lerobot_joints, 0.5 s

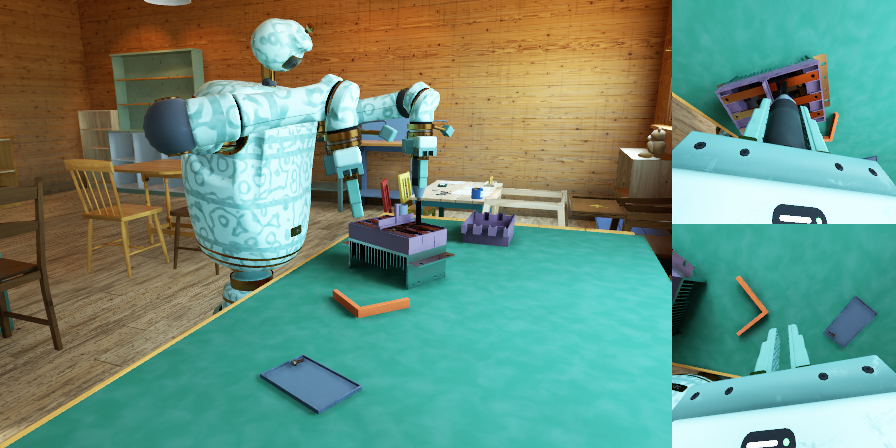R joints 106 67 -86 121 126 -107 63, 452 -288 252, 16 8 -98, 43 -90 0, 14. L joints 111 32 -94 106 135 -109 -37, 466 111 248, 0 -1 -100, 58 -82 1, 37. Torso joints 281. Base. Camera 800 -1144 445, -41 88 -23, 91 41 -1
{"right_j1.pos": 105.7, "right_j2.pos": 67.2, "right_j3.pos": -85.7, "right_j4.pos": 120.8, "right_j5.pos": 126.2, "right_j6.pos": -107.1, "right_j7.pos": 62.7, "right_grip.pos": 12, "left_j1.pos": 111.0, "left_j2.pos": 31.8, "left_j3.pos": -93.6, "left_j4.pos": 105.6, "left_j5.pos": 135.0, "left_j6.pos": -108.6, "left_j7.pos": -36.8, "left_grip.pos": 33, "t1.pos": 281.0, "forward.pos": 0.0, "left.pos": 0.0, "turn_left.pos": 0.0}

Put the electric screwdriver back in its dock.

{"right_j1.pos": 105.8, "right_j2.pos": 67.2, "right_j3.pos": -85.7, "right_j4.pos": 120.9, "right_j5.pos": 126.2, "right_j6.pos": -107.1, "right_j7.pos": 62.9, "right_grip.pos": 12, "left_j1.pos": 115.8, "left_j2.pos": 33.9, "left_j3.pos": -93.8, "left_j4.pos": 106.4, "left_j5.pos": 140.7, "left_j6.pos": -110.8, "left_j7.pos": -34.5, "left_grip.pos": 24, "t1.pos": 281.0, "forward.pos": 0.1, "left.pos": 0.0, "turn_left.pos": 0.0}
